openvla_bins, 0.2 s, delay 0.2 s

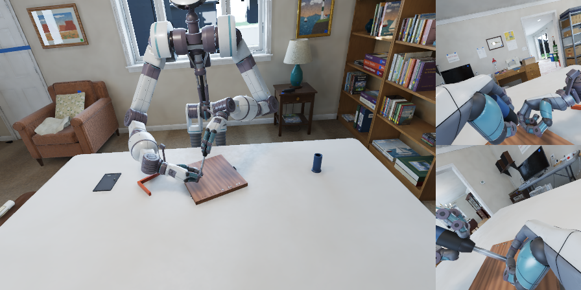R -82 140 1185, 84 8 53, 45 43 -78, 0, tips 24 51 133, 28 65 136, 9 54 83. L -53 19 1165, -27 95 14, 9 -12 99, 21, tips 22 -36 153, 33 -80 154, 9 -76 154. Base. Camera 760, -9 -87 -49

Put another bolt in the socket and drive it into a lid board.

128 128 128 128 128 128 0 128 128 128 128 128 128 128 128 128 128 128 128 128 128 128 12 128 128 128 128 128 128 128 128 128 128 128 128
